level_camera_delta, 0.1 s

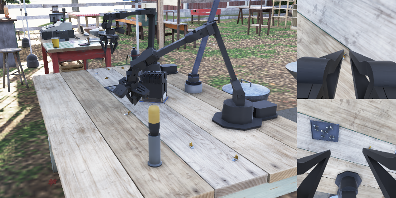R -247 315 1888, -3 100 -2, -69 -1 72, 66. L -79 467 1360, -8 93 37, 77 29 -57, 11. Camera 525, -1 31 95, 100 2 0

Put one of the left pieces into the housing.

R500500500 L499502501478529513500
